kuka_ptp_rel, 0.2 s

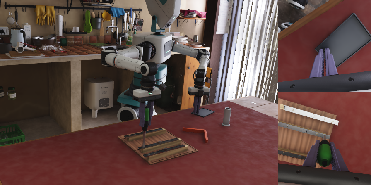R joints 87 110 -87 82 -89 90 5, 219 -697 158, 0 -1 -100, -54 -84 1, 30. L joints 79 5 -102 91 -101 78 -151, 380 -42 20, 0 0 -100, 86 52 0, 6. Torso joints 344. Base. Camera 569 -1942 702, -28 91 -29, 95 31 5

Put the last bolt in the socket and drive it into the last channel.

R: GRIP(20.3)
L: PTP_REL {A1 0.07, A2 0.64, A3 -0.05, A4 0.37, A5 -0.01, A6 -0.10, A7 -0.26}
L: GRIP(5.6)
